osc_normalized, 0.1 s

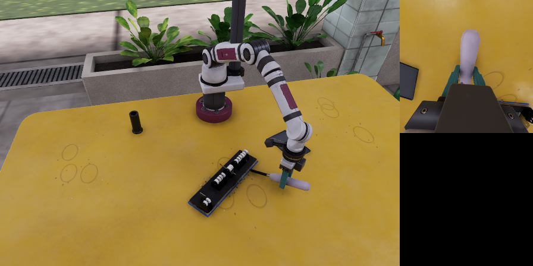R 487 148 44, -2 2 -100, 65 -76 -2, 30. Camera 1053 -237 860, -73 11 -68, 18 98 -2

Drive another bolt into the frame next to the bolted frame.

[0.015, 0.011, 0.003, 0.000, 0.000, 0.000, 1.00]
